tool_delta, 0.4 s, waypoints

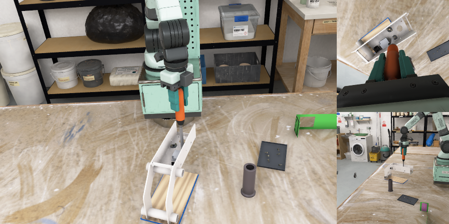R -6 514 850, 0 100 0, 68 -1 73, 29. Camera 1579, -4 54 84, 100 8 0

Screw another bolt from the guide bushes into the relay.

R502503500500500500471
